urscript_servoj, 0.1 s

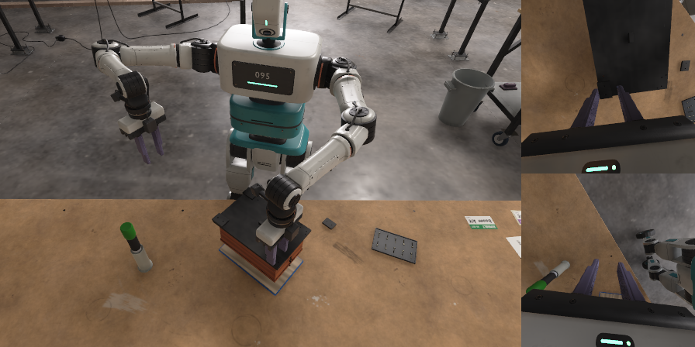R joints 103 65 -91 115 -80 98 -14, 399 -300 1038, 0 0 -100, -90 44 0, 42. L joints 96 15 -101 49 -80 88 -83, 614 158 977, -1 0 -100, -90 43 1, 42. Torso joints 393. Base. Camera 1069 207 1767, -67 -15 -72, -24 97 2
servoj([1.8026, 1.1384, -1.5806, 2.0002, -1.3972, 1.7141, -0.2448]) # right
rq_move(172) # right
servoj([1.6794, 0.2660, -1.7552, 0.8531, -1.3898, 1.5298, -1.4431]) # left
rq_move(172) # left
set_torso([0.393])
set_base([0.000, 0.000, 0.0000])

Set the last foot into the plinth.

servoj([1.8024, 1.1382, -1.5808, 2.0006, -1.3975, 1.7141, -0.2438]) # right
servoj([1.7249, 0.3902, -1.7502, 1.0679, -1.3879, 1.5417, -1.3632]) # left
rq_move(166) # left
